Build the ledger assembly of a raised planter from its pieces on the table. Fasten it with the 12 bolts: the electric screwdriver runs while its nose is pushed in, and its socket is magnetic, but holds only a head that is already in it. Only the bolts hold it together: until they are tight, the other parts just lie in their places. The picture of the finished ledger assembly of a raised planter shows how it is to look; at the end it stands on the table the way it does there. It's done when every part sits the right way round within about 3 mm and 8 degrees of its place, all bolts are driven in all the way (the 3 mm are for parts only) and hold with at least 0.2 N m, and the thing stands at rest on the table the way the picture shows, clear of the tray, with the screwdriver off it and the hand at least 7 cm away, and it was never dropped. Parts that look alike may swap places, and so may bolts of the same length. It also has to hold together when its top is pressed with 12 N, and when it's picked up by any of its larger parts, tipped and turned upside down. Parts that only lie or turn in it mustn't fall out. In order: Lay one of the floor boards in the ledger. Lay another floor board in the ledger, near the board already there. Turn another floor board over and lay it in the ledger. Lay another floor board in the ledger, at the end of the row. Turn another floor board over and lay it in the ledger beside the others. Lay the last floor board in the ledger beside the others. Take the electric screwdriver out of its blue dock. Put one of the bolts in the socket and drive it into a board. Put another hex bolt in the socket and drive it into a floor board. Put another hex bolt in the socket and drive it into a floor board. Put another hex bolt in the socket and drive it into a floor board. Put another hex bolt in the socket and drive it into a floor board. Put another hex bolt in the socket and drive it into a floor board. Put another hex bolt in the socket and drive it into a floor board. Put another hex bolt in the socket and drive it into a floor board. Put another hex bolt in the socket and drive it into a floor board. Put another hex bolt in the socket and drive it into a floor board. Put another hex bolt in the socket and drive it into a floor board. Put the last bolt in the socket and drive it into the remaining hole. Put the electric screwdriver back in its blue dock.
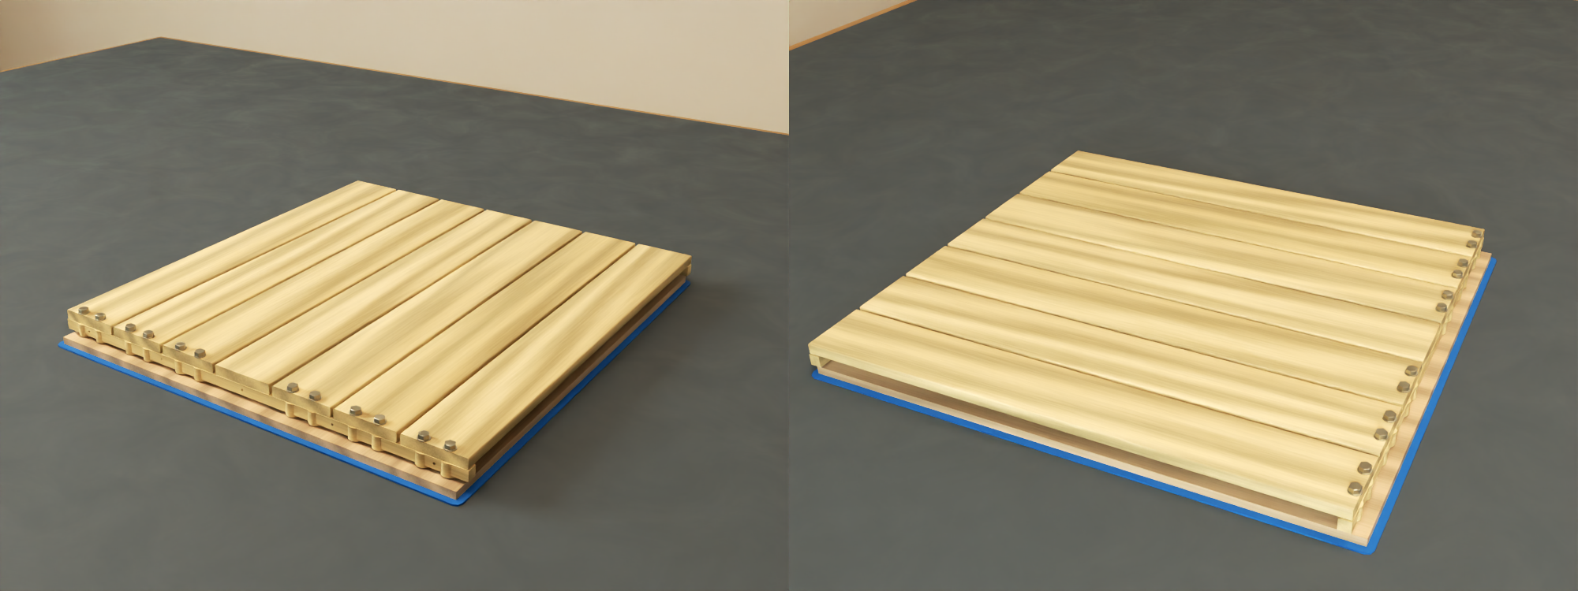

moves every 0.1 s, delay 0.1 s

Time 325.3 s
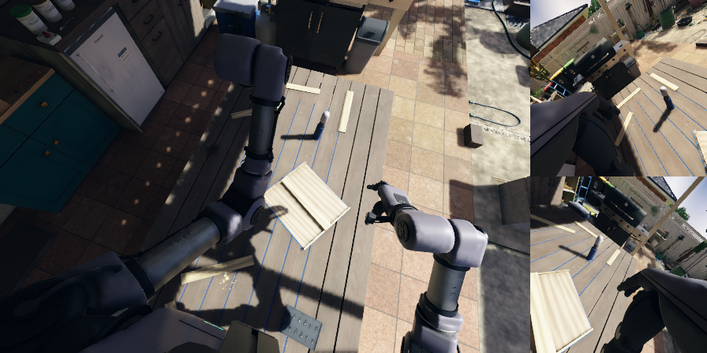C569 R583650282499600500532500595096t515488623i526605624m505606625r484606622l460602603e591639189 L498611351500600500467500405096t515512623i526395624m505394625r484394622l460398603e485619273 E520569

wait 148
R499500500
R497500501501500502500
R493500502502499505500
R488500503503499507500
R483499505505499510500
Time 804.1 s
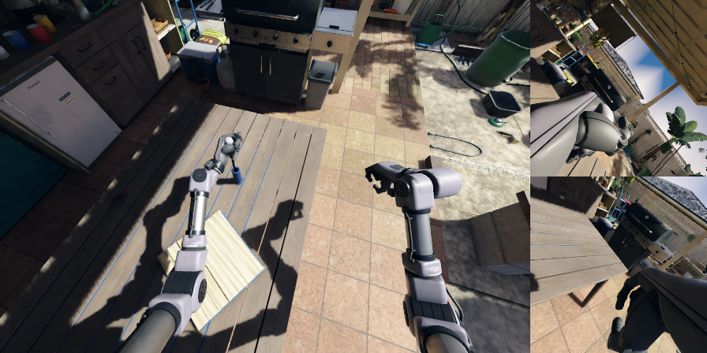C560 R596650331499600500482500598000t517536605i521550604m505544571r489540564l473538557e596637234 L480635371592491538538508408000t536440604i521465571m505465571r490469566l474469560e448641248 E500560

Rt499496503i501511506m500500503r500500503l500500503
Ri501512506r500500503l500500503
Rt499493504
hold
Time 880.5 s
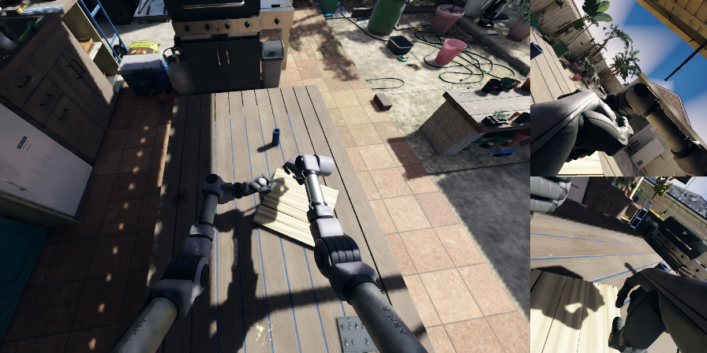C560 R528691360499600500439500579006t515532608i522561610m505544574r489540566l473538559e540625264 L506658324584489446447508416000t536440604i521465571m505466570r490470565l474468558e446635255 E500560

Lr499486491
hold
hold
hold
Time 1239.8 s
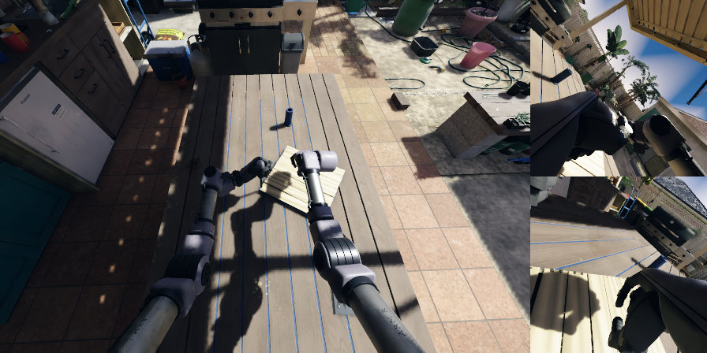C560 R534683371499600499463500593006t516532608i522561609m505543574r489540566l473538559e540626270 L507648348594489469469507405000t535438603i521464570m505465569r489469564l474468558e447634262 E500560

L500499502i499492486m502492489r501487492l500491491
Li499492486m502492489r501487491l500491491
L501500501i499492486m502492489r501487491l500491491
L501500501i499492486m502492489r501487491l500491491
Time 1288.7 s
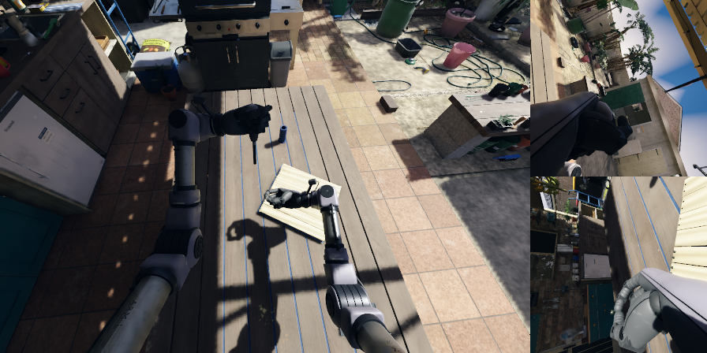C561 R502667317410480461457562565000t516541608i521553609m505544567r488542559l472539553e555649237 L505589341579469446439480423000t535438603i521464570m505465569r489468564l474468557e450624268 E500560

Li499492486m502492489r501488491l500491491
Li499492486m502492489r501488491l500491491
Li499492486m502492489r501488492l500491491
Li499492487m502492489r501487492l500491491
Li499492487m502492489r501487492l500491491
Li499492487m502492489r501488492l500491491
Li499492486m502492489r501488492l500491491
R498498504500502499500 L501505499500499501500i499492486m502492489r501488491l500491491
R492493512501505498500 L504517497500497501500i499492486m502492489r501488491l500491491
R488489517502508498500 L506526495500496502500i499492487m502492489r501488492l500491491
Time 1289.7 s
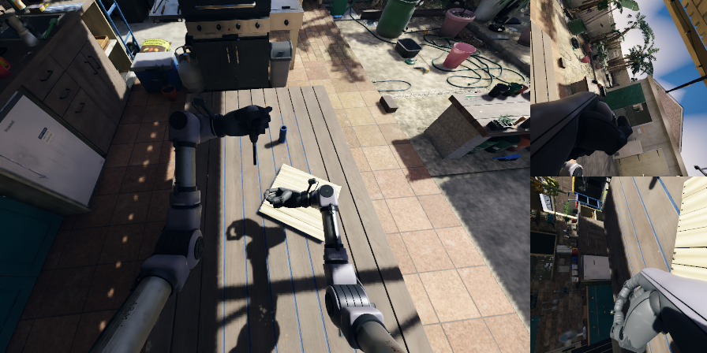C560 R501666318409481463459563566000t516541608i521553609m505544567r488542559l472539553e555649237 L506590340579470447441480422000t535438603i521464570m505465569r489468563l474468557e450624267 E500560

R486486521502509497500 L506531494500496502500i499492487m502492489r501487492l500491491
R488486519501508497500 L506530494501496502500i499492487m502492489r501487492l500491491
R493486514501505499500 L506529495500496502500i499492486m502492489r501488492l500491491
R497489508i499495496 L505523495500496501500i499492486m502492489r501488492l500491491
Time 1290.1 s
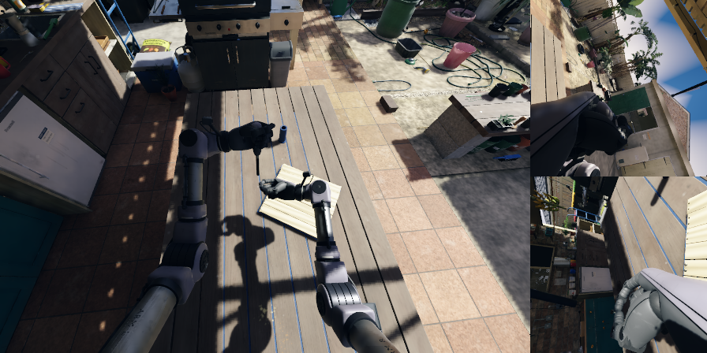C561 R495660327405485473470562572000t516541608i521553609m505544567r488542559l472539553e548647239 L509606338584472453447478418000t535438603i521464570m505465569r489468564l474468557e453633259 E500560

R500495503500501500500t500503499m500501498r500500499 L503511497i499492486m502492489r501488491l500491491
Rt500504499i499494496r500501498l500501499 Li499492487m502492489r501488491l500491491
Rm500501497l500501498 Li499492487m502492489r501488492l500491491
Li499492487m502492489r501487492l500491491
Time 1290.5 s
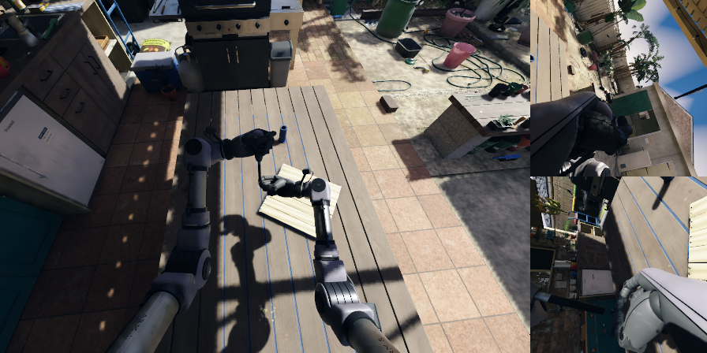C561 R495658328405485474470562573000t516541608i521553609m505545565r488542557l472540553e548647239 L510608337585472455448478417000t535438603i521464570m505465569r489468563l474468557e454635257 E500560

Rr500501499 Li499492486m502492489r501487492l500491491
Rm500500499 Li499492486m502492489r501488492l500491491
Li499492486m502492489r501488492l500491491
Rt501503499 Li499492487m502492489r501488491l500491491
Li499492487m502492489r501488491l500491491
Ri499493495 Li499492487m502492489r501488492l500491491
Li499492486m502492489r501487492l500491491
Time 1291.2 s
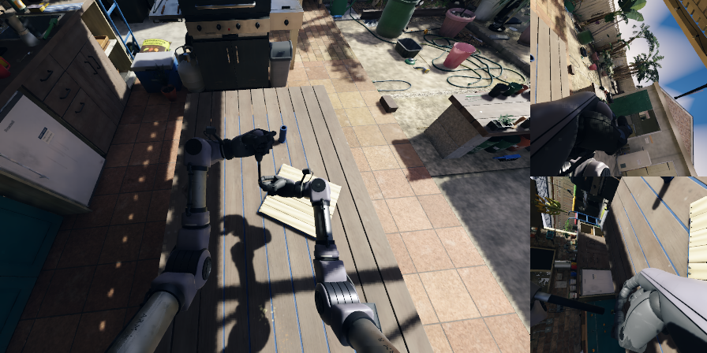C561 R495658328405485474470562573000t516541608i521553609m505545563r488543556l472540551e548647239 L510608337585472455448478417000t535438603i521464570m505465569r489468563l474468557e454635257 E500560

Li499492486m502492489r501487492l500491491
Li499492486m502492489r501488492l500491491
Li499492487m502492489r501488492l500491491
Li499492487m502492489r501488491l500491491
Li499492487m502492489r501488491l500491491
Li499492486m502492489r501488492l500491491
Li499492486m502492489r501487492l500491491
Li499492487m502492489r501487492l500491491
Li499492487m502492489r501488492l500491491
Li499492487m502492489r501488492l500491491
Li499492486m502492489r501488491l500491491
Li499492486m502492489r501488491l500491491
Li499492486m502492489r501488492l500491491
Li499492487m502492489r501487492l500491491
Rt502503499 Li499492487m502492489r501487492l500491491
Li499492487m502492489r501488492l500491491
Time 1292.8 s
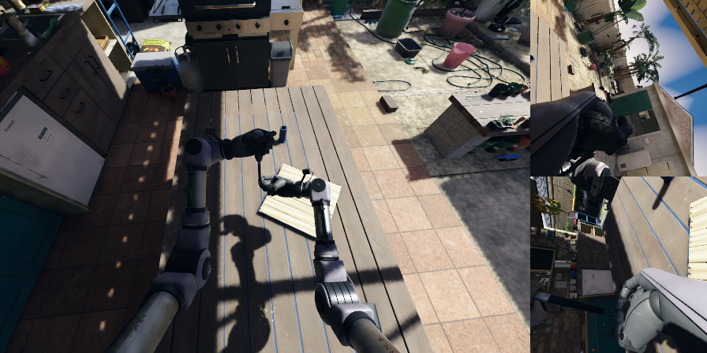C561 R495658328405485474470562573000t516541608i521552609m505545563r488543556l472540551e548647239 L510608337585472455448478417000t535438603i521464570m505465569r489468564l474468557e454635257 E500560

Li499492486m502492489r501488492l500491491
Li499492486m502492489r501488491l500491491
Li499492486m502492489r501488491l500491491
Li499492487m502492489r501488492l500491491
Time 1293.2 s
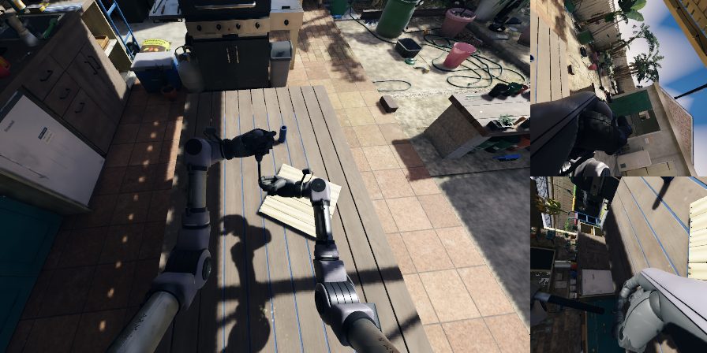C561 R495658328405485474470562573000t516541608i521552609m505545563r488543556l472540551e548647239 L510608337585472455448478417000t535438603i521464570m505465569r489468563l474468557e454635257 E500560

Li499492487m502492489r501487492l500491491
Rt501504499 Li499492487m502492489r501487492l500491491
Li499492486m502492489r501488492l500491491
Li499492486m502492489r501488492l500491491
Li499492486m502492489r501488491l500491491
Li499492487m502492489r501488491l500491491
Li499492487m502492489r501488492l500491491
Li499492487m502492489r501487492l500491491
Li499492486m502492489r501487492l500491491
Li499492486m502492489r501488492l500491491
Li499492486m502492489r501488492l500491491
Li499492487m502492489r501488491l500491491
Li499492487m502492489r501488491l500491491
Li499492487m502492489r501488492l500491491
Li499492486m502492489r501487492l500491491
Li499492486m502492489r501487492l500491491
Li499492486m502492489r501488492l500491491
R500498500 Li499492487m502492489r501488492l500491491
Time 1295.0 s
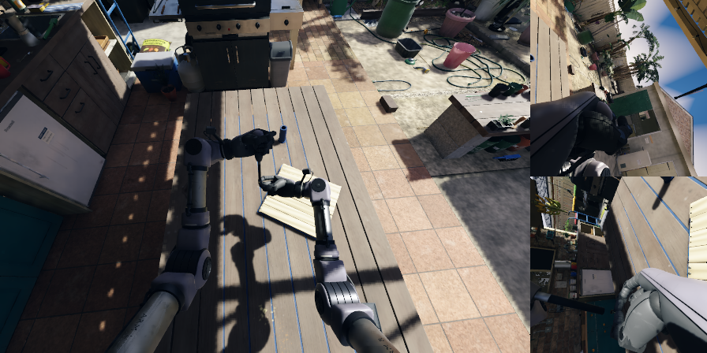C561 R495658328405485474470562573000t516541608i521552609m505545563r488543556l472540551e548647239 L510608337585472455448478417000t535438603i521464570m505465569r489468564l474468557e454635257 E500560

R500495501 Li499492487m502492489r501488491l500491491
R501494501 Li499492487m502492489r501488491l500491491
R501493501 Li499492486m502492489r501488492l500491491
R501494501 Li499492486m502492489r501487492l500491491
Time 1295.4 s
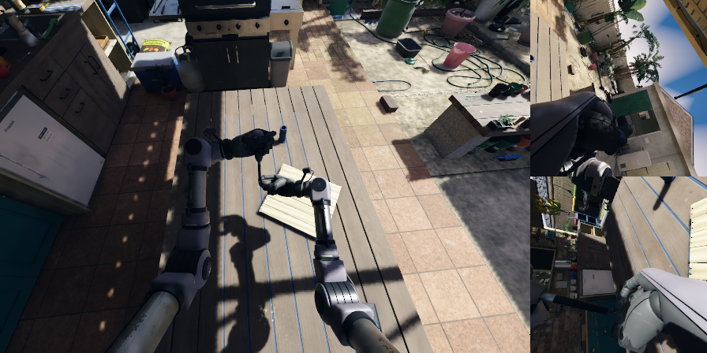C561 R496656328405485474470562573000t516541608i521552609m505545563r488543556l472540551e548647239 L510608337585472455448478417000t535438603i521464570m505465569r489468563l474468557e454635257 E500560

Li499492487m502492489r501487492l500491491
Li499492487m502492489r501488492l500491491
Li499492487m502492489r501488492l500491491
Li499492486m502492489r501488491l500491491
Li499492486m502492489r501488491l500491491
Li499492486m502492489r501488492l500491491
Li499492487m502492489r501487492l500491491
Li499492487m502492489r501487492l500491491
Li499492487m502492489r501488492l500491491
Li499492486m502492489r501488492l500491491
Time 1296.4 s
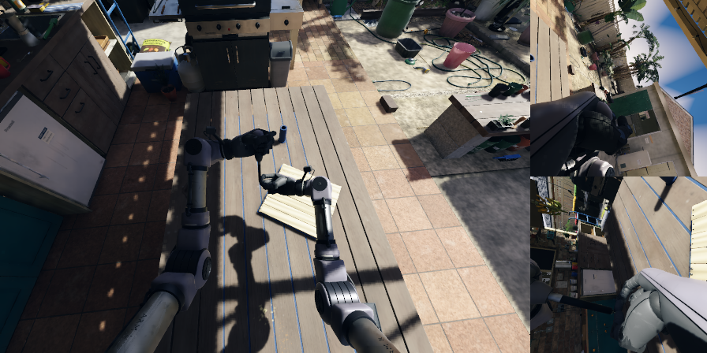C561 R496655328405485474470562573000t516541608i521552609m505545563r488543556l472540551e548647239 L510608337585472455448478417000t535438603i521464570m505465569r489468564l474468557e454635257 E500560

Li499492486m502492489r501488491l500491491
R501500500 Li499492486m502492489r501488491l500491491
Rt500503499 Li499492487m502492489r501488492l500491491
R501501500 Li499492487m502492489r501487492l500491491
Li499492487m502492489r501487492l500491491
R500500500 Li499492486m502492489r501488492l500491491
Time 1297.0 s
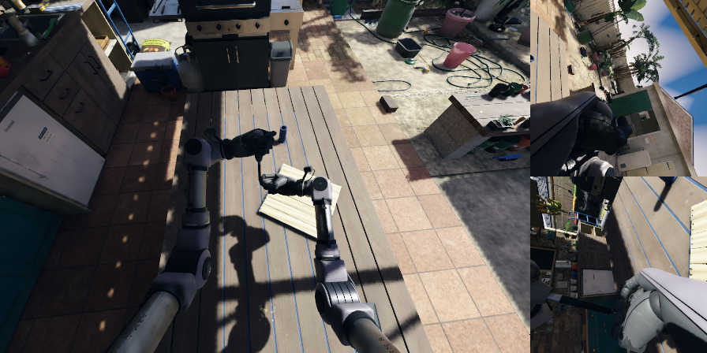C561 R496656328405485474470562573000t516541608i521552609m505545563r488543556l472540551e548647239 L510608337585472455448478417000t535438603i521464570m505465569r489468564l474468557e454635257 E500560

Li499492486m502492489r501488492l500491491
Li499492486m502492489r501488491l500491491
Li499492487m502492489r501488491l500491491
Li499492487m502492489r501488492l500491491
Li499492487m502492489r501487492l500491491
Li499492487m502492489r501487492l500491491
Li499492486m502492489r501488492l500491491
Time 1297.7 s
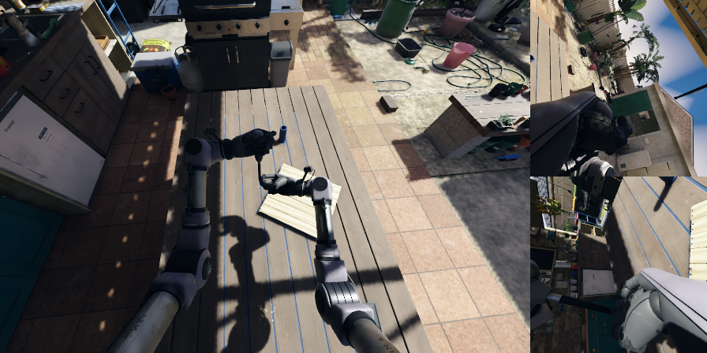C561 R496655328405485474470562573000t516541608i521552609m505545563r488543556l472540551e548647239 L510608337585472455448478417000t535438603i521464570m505465569r489468564l474468557e454635257 E500560

Li499492486m502492489r501488492l500491491
Li499492486m502492489r501488491l500491491
R500499501 Li499492487m502492489r501488491l500491491
R499497502 Li499492487m502492489r501488492l500491491
R499497503t501504499 Li499492487m502492489r501487492l500491491
Li499492487m502492489r501487492l500491491
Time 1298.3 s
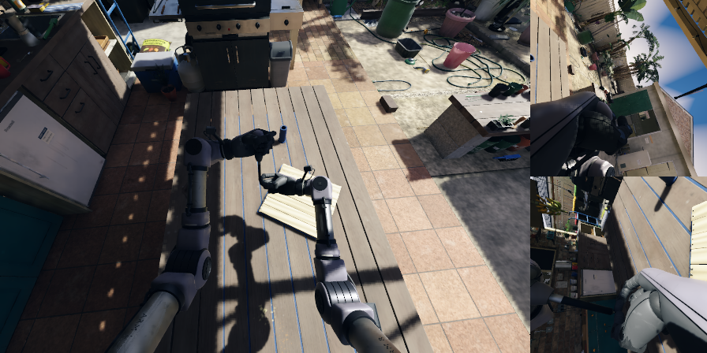C561 R496655329405485474470562573000t516541608i521552609m505545563r488543556l472540551e548647239 L510608337585472455448478417000t535438603i521464570m505465569r489468563l474468557e454635257 E500560

R500499501 Li499492486m502492489r501488492l500491491
Li499492486m502492489r501488492l500491491
Li499492487m502492489r501488491l500491491
Li499492487m502492489r501488491l500491491
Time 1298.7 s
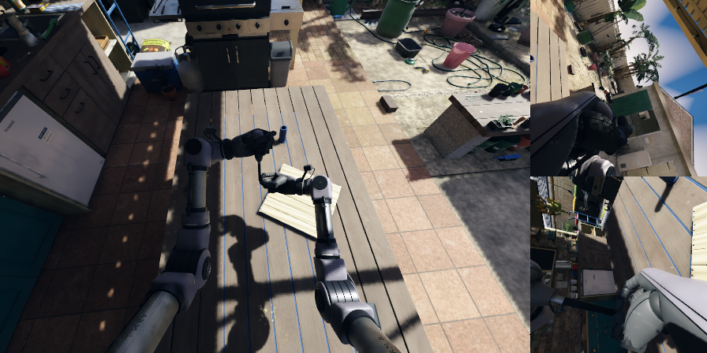C561 R496655329405485474470562573000t515541608i521552609m505545563r488543556l472540551e548647240 L510608337585472454448478417000t535438603i521464570m505465569r489468564l474468557e454635257 E500560

Li499492487m502492489r501488492l500491491
Li499492486m502492489r501487492l500491491
Li499492486m502492489r501487492l500491491
Li499492486m502492489r501488492l500491491
Li499492487m502492489r501488492l500491491
Li499492487m502492489r501488491l500491491
Li499492487m502492489r501488491l500491491
Li499492486m502492489r501488492l500491491
Li499492486m502492489r501487492l500491491
Li499492487m502492489r501487492l500491491
Li499492487m502492489r501488492l500491491
Li499492487m502492489r501488492l500491491
Li499492486m502492489r501488491l500491491
Li499492486m502492489r501488491l500491491
Li499492486m502492489r501488492l500491491
Rt502504498 Li499492487m502492489r501487492l500491491
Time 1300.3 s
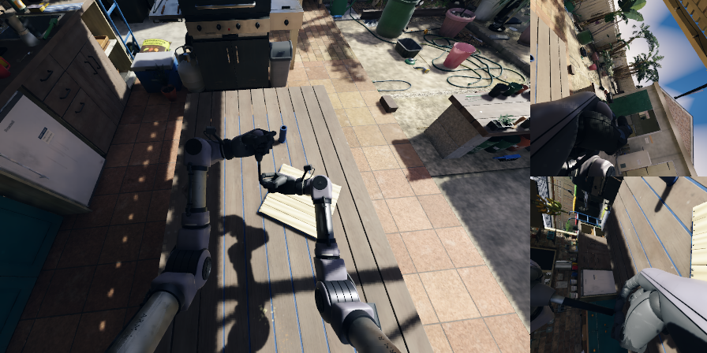C561 R496655329405485474470562573000t515541608i521552609m505545563r488543556l472540551e548647240 L510608337585472454448478417000t535438603i521464570m505465569r489468563l474468557e454635257 E500560

Li499492487m502492489r501487492l500491491
Li499492487m502492489r501488492l500491491
Rt502502499i500496497 Li499492486m502492489r501488491l500491491
Rm500500501r500499501l500500501 Li499492486m502492489r501488491l500491491
Rm500499502r500499502l500499502 Li499492487m502492489r501488492l500491491
Rm500499503 Li499492487m502492489r501487492l500491491
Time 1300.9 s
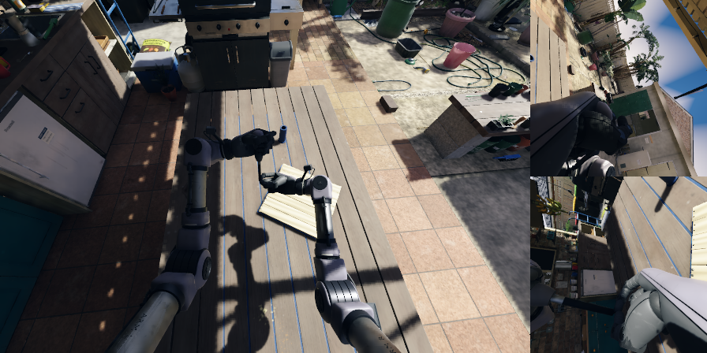C561 R496655329405485474470562573000t516541608i521552609m505545563r488543557l472540551e548647240 L510608337584472454448479417000t535438603i521464570m505465569r489468563l474468557e454635257 E500560

Rt501503499r500499502 Li499492487m502492489r501487492l500491491
Li499492487m502492489r501488492l500491491
Li499492486m502492489r501488492l500491491
Li499492486m502492489r501488491l500491491
Li499492487m502492489r501488491l500491491
Rt501502499i500497497 Li499492487m502492489r501488492l500491491
Rt500501500i500499499 Li499492487m502492489r501487492l500491492
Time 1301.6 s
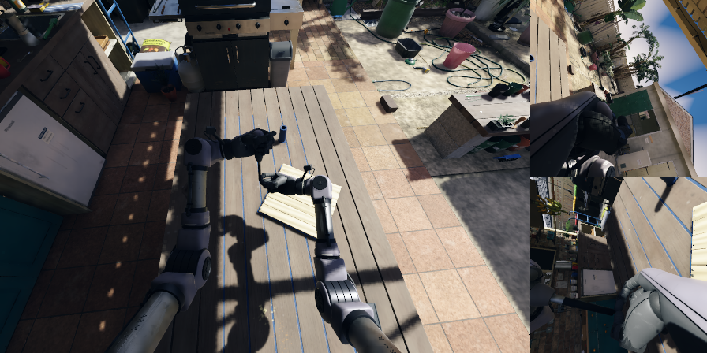C561 R496655329405485474470562573000t516541608i521552609m505544566r488542559l472539553e548647240 L510608337584472454448479417000t535438603i521464570m505465569r489468563l474468557e454635257 E500560

Rt500499500i500501500 Li499492487m502492489r501487492l500491492
Li499492486m502492489r501488492l500491491
Rt500498500i500501500 Li499492486m502492489r501488491l500491491
Rt500498500i500502500 Li499492486m502492489r501488491l500491491
Rt500495500i501506500m500500504r500499503l500499503 Li499492487m502492489r501488491l500491491
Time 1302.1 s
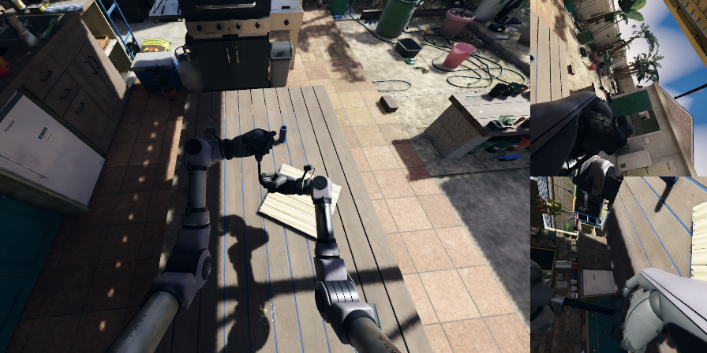C561 R496655329405485474470562573000t516540608i521553609m505544566r488542559l472539553e548647240 L510608337585472454448478417000t535438603i521464570m505465569r489468564l474468558e454635257 E500560

Rt500495500m500500506r500499505l500499504 Li499492487m502492489r501488492l500491491
Rm500500506r500499505l500499505 Li499492487m502492489r501488492l500491491
Ri500501501m500500504r500499504 Li499492486m502492489r501487492l500491491
Rt500498501i500501501m500500503l500499502 Li499492486m502492489r501488492l500491491
